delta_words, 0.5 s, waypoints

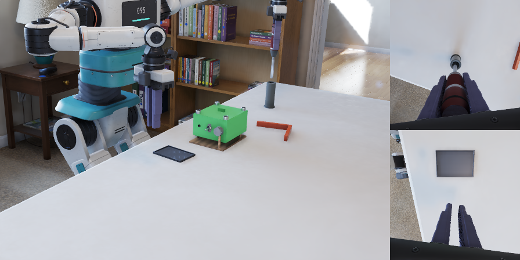R -107 482 1403, 0 100 0, 70 0 -72, 14. L 343 352 2052, 0 100 1, -1 1 -100, 34. Camera 615, 1 34 94, 100 -3 0

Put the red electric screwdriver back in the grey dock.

R away 1 L left 1 down 65 tipaway 0 close 34
